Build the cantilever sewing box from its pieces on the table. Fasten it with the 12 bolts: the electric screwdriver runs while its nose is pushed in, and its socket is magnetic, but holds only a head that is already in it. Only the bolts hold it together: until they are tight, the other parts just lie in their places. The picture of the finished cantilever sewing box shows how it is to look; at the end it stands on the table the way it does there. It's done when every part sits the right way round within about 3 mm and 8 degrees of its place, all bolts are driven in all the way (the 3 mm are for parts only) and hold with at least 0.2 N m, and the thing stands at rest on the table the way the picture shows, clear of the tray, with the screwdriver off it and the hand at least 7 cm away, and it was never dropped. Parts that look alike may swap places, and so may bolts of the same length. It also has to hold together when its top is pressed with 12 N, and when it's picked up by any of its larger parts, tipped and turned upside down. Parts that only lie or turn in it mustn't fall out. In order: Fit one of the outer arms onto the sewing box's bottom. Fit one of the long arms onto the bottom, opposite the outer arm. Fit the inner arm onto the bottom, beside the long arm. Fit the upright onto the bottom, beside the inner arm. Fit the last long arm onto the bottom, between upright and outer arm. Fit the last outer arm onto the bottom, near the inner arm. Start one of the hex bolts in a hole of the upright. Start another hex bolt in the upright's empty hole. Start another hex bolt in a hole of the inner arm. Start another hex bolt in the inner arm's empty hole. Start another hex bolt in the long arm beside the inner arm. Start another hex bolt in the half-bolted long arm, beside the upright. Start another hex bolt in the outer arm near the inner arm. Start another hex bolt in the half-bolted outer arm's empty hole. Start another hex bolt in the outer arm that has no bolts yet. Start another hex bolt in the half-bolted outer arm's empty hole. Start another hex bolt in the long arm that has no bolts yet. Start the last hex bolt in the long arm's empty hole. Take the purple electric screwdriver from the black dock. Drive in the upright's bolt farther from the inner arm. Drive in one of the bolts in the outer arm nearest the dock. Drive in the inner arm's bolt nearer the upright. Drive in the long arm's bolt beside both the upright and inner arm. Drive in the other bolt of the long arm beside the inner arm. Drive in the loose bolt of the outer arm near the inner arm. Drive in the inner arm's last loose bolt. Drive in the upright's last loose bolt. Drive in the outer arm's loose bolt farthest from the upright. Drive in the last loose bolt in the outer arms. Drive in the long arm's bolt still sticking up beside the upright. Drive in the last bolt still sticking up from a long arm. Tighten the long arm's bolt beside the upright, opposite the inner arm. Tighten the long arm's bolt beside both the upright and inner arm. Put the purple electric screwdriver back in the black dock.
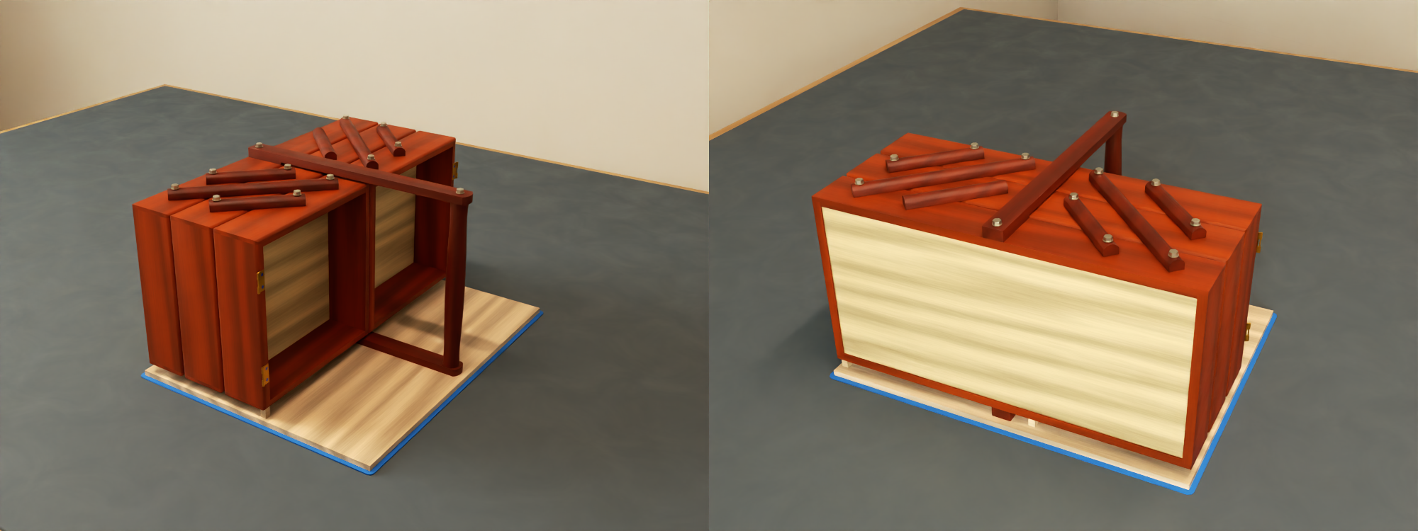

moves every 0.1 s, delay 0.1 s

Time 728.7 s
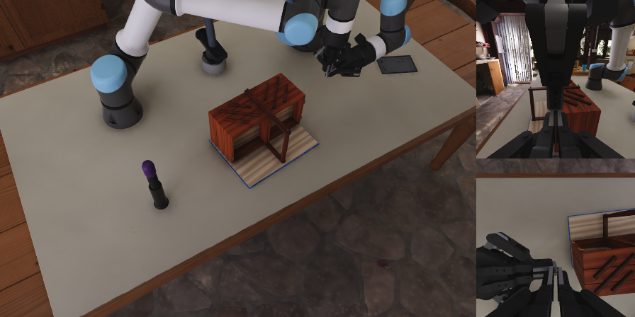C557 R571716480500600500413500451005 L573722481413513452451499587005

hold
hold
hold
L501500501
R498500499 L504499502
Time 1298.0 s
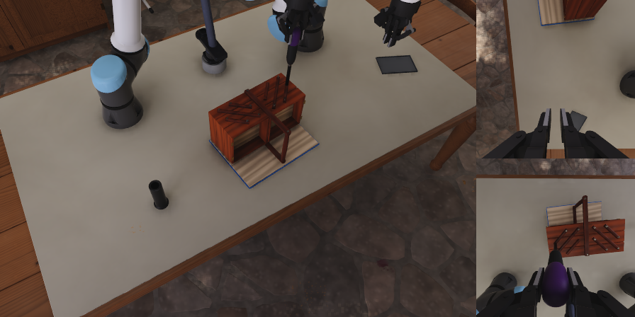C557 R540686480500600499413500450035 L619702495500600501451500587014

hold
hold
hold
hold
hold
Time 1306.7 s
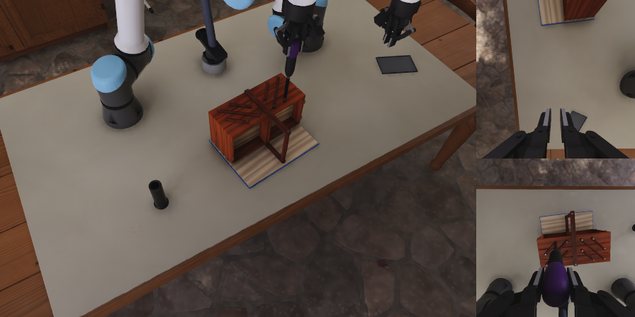C557 R538683464500600500413499450035 L619702495500600501451500587014

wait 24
R500500500
R500502500
R500503500
R500504500
R500504500
R500505500
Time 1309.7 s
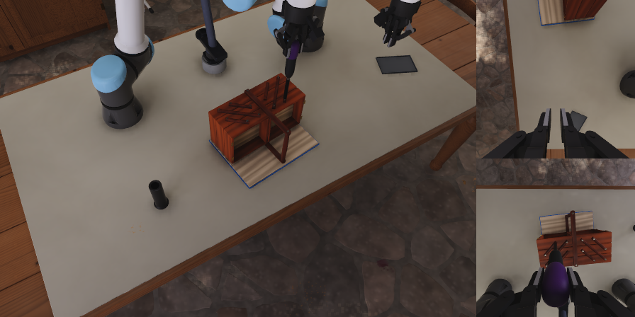C557 R538685464500600500413500450035 L619702495500600501451500587014

R500504500
hold
R500504500
hold
R500504500
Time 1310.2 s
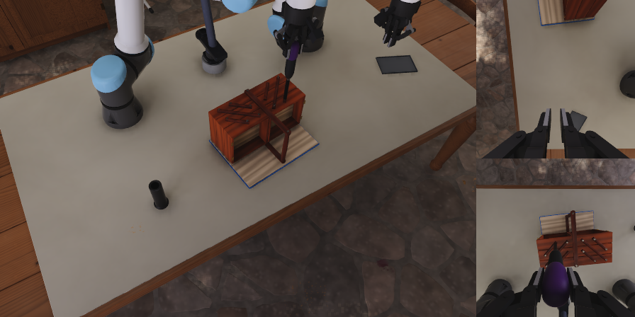C557 R538685464500600500413500450035 L619702495500600501451500587014

hold
R500504500
R500505500
hold
hold
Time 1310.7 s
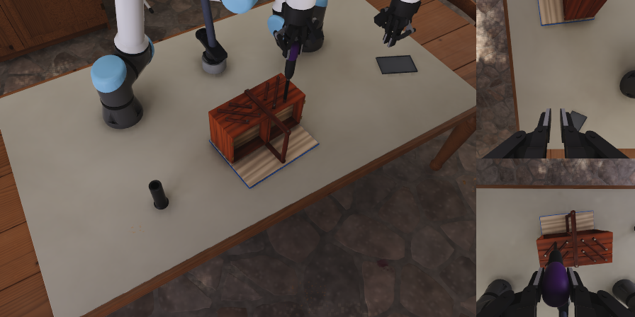C557 R538685464500600500413500450035 L619702495500600501451500587014

hold
hold
R500505500
hold
hold
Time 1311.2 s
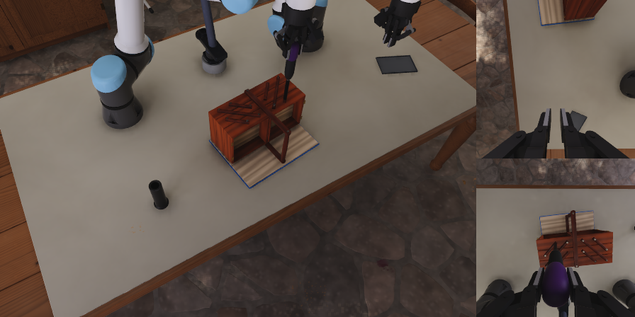C557 R538686464500600500413500450035 L619702495500600501451500587014

hold
hold
hold
hold
R500505500
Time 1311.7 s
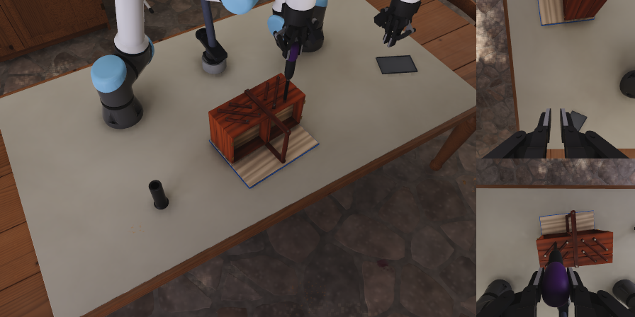C557 R538686464500600500413500450035 L619702495500600501451500587014

hold
hold
hold
hold
hold
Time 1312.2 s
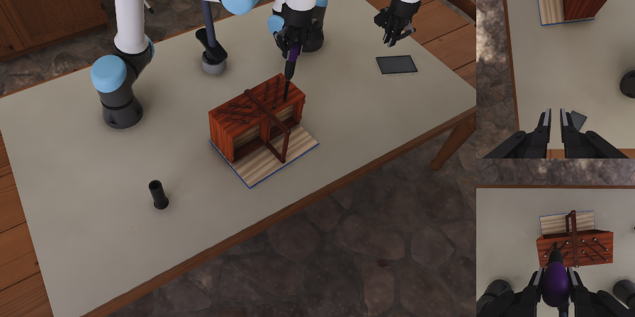C557 R538686464500600500413500450035 L619702495500600501451500587014

hold
hold
R500505500
hold
hold
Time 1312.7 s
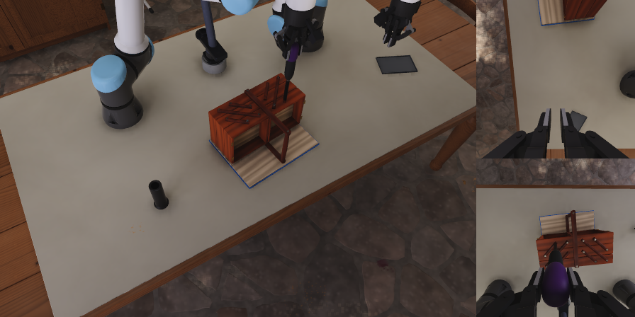C557 R538686464500600500413500450035 L619702495500600501451500587014

hold
hold
hold
hold
R500505500
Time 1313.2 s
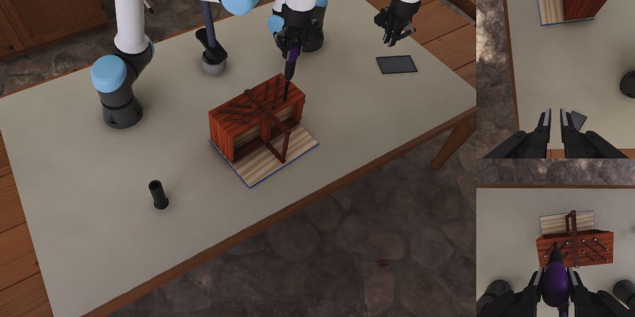C557 R538686464500600500413500450035 L619702495500600501451500587014

hold
hold
hold
hold
hold
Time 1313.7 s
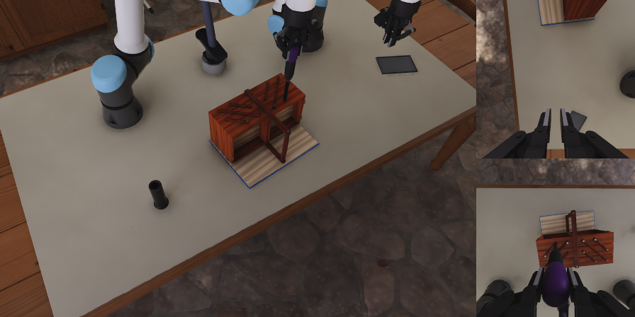C557 R538687464500600500413500450035 L619702495500600501451500587014

hold
hold
R500505500
hold
hold
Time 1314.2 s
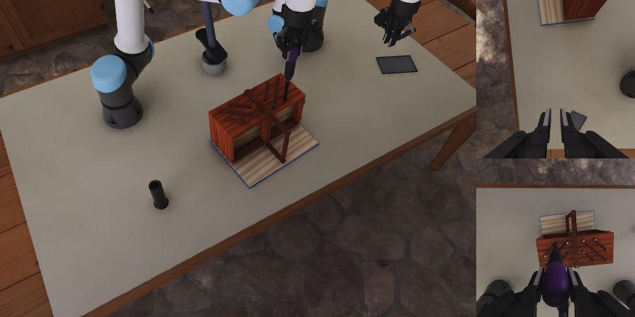C557 R538687464500600500414500450035 L619702495500600501451500587014

hold
hold
hold
hold
R501505500
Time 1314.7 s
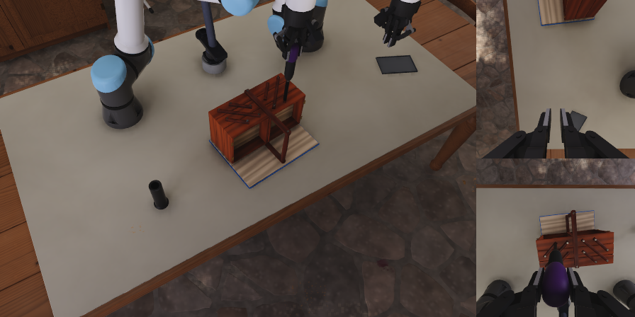C557 R538687464500600500413500450035 L619702495500600501451500587014

hold
R500505500
hold
hold
hold
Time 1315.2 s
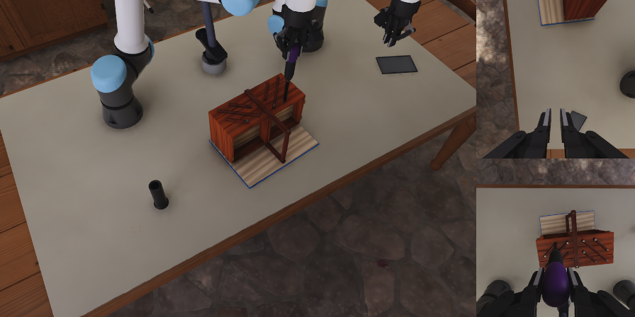C557 R538687464500600500413500450035 L619702495500600501451500587014

hold
hold
hold
hold
R500503500
R500500500
R500498500
hold
R500501500
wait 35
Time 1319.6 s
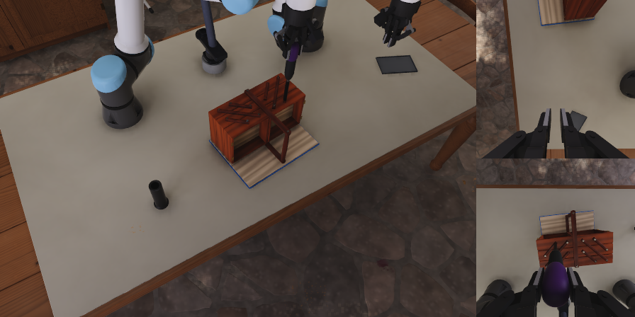C557 R538686464500600500413500450035 L619702495500600501451500587014

hold
hold
hold
hold
hold
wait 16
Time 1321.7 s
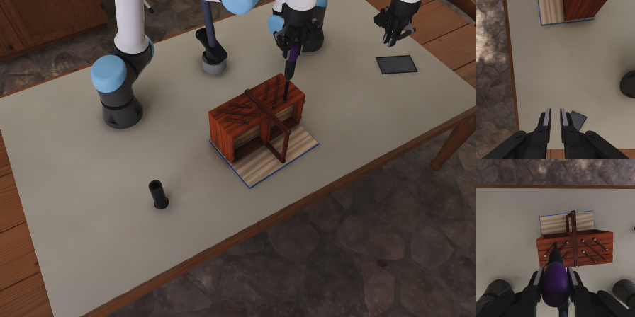C557 R538686464500600500413500450035 L619702495500600501451500587014

hold
hold
hold
hold
hold
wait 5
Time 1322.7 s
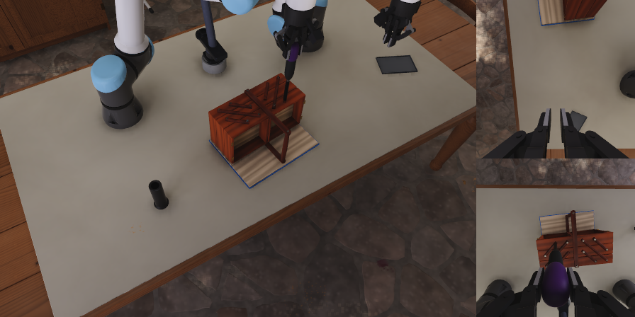C557 R538686464500600500413500450035 L619702495500600501451500587014

hold
hold
hold
hold
hold
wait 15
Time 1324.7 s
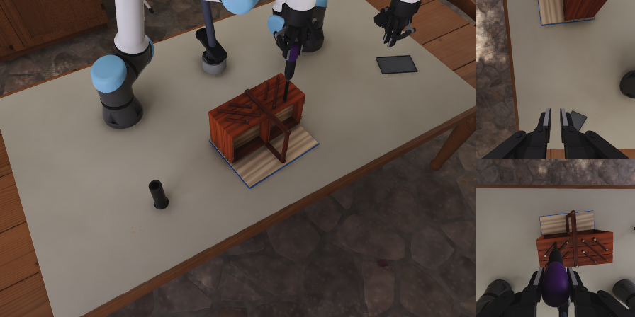C557 R538686464500600500413500450035 L619702495500600501451500587014

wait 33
R500500500
R500498500
R500494500
R499487499
R495484496
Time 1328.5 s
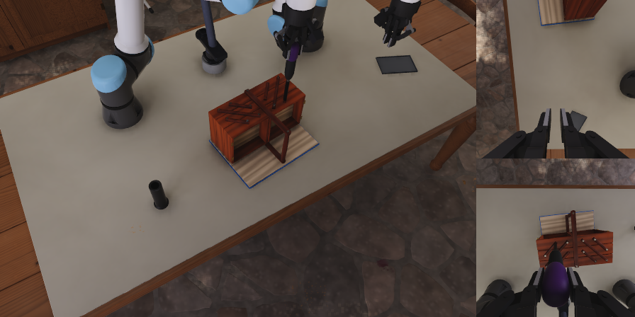C557 R538685464499600500413499450035 L619702495500600501451500587014

R488487492
R483493488
R481498486
R485502488
R491504492
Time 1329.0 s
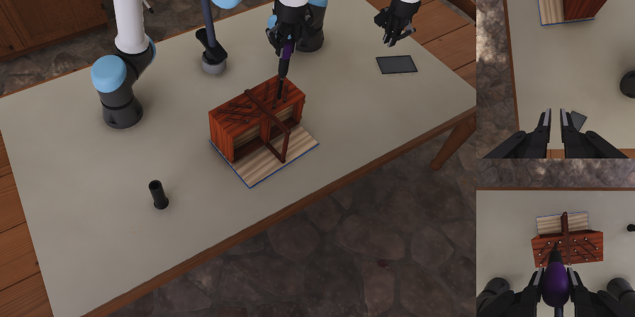C557 R530681458500600500413500450035 L619702495500600501451500587014

R496504497
R499503499
hold
R500501500
hold
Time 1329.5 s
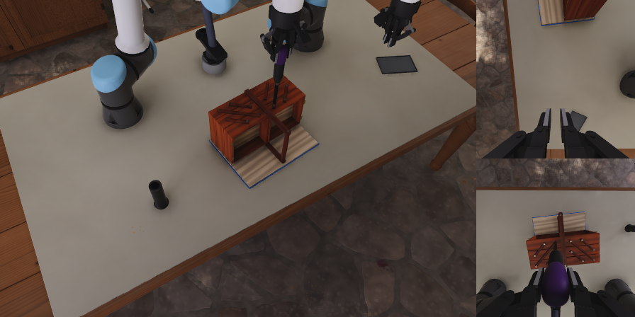C557 R529683457500600500413499451035 L619702495500600501451500587014

hold
hold
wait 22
R500500500
R500501500
R500501500
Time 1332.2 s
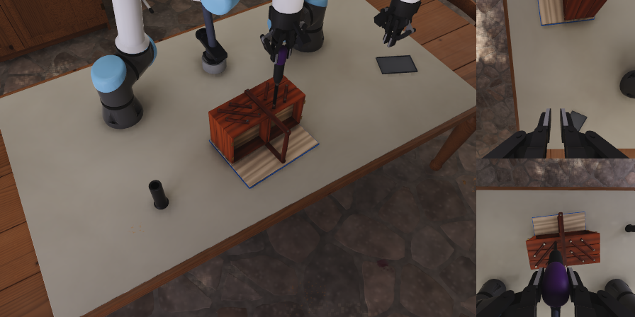C557 R529683457500600500413499450035 L619702495500600501451500587014

R500501500
R500501500
R500501500
R500502500
hold
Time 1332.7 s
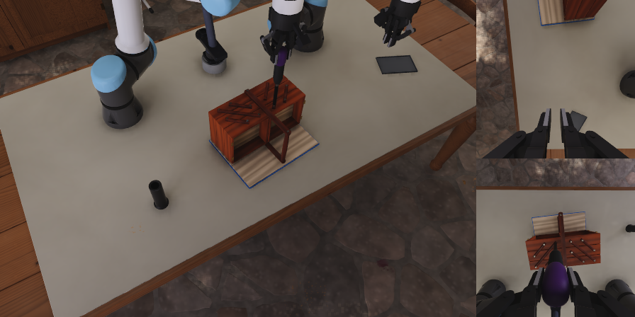C557 R529684457500600500413500450035 L619702495500600501451500587014

R500501500
hold
hold
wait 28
R500504500
R500506500
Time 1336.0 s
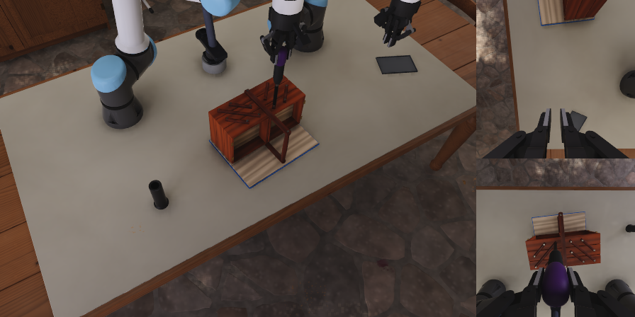C557 R529684457500600500413499450035 L619702495500600501451500587014

R500505500
hold
hold
R500504500
hold
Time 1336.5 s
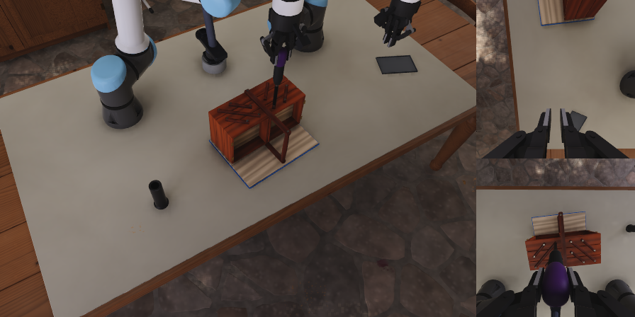C557 R529685457500600500413499450035 L619702495500600501451500587014

hold
hold
R500504500
hold
hold
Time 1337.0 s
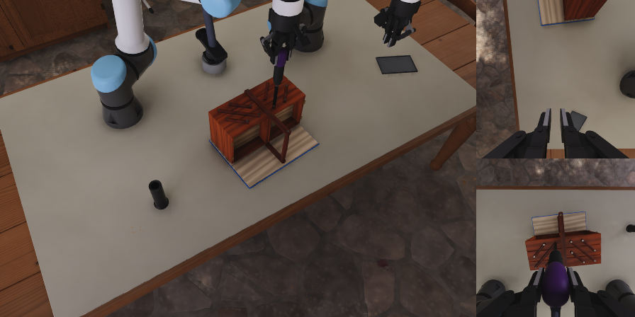C557 R529685457500600500413500450035 L619702495500600501451500587014

hold
R500503500
hold
hold
R500503500
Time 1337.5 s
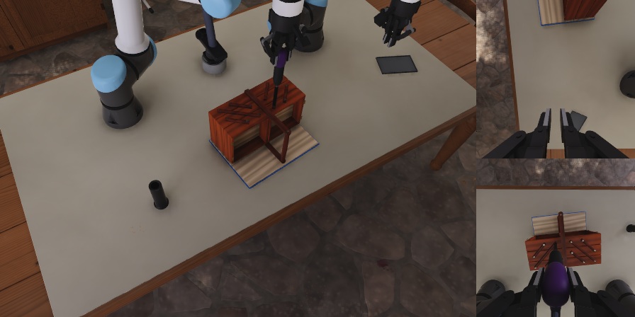C557 R529685457499600500413499450035 L619702495500600501451500587014

hold
hold
R500503500
hold
hold
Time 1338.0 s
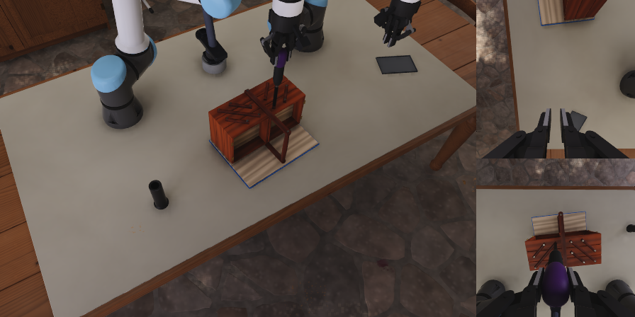C557 R529685457499600500413499450035 L619702495500600501451500587014

R500501500
R500499500
hold
hold
hold
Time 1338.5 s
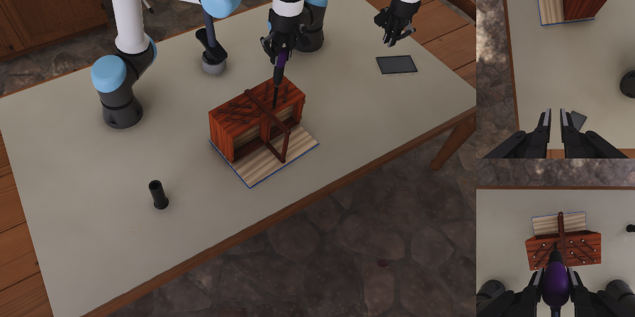C557 R529685457499600500413499450035 L619702495500600501451500587014

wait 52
R500503500
R500505500
R500505500
hold
hold
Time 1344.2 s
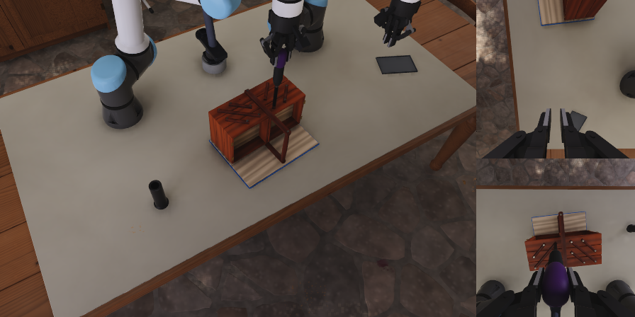C557 R529686457500600500413499450035 L619702495500600501451500587014

hold
hold
R500503500
hold
R500503500
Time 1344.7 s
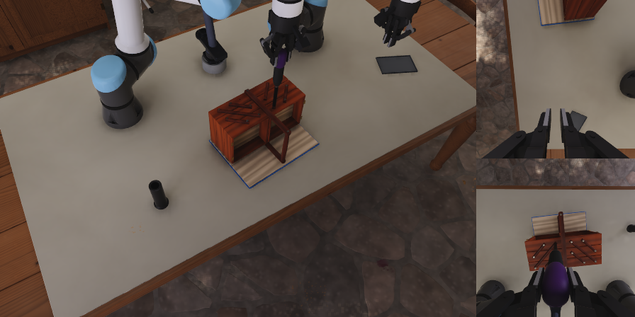C557 R529686457500600500413500450035 L619702495500600501451500587014

hold
R500503500
hold
hold
R501503500
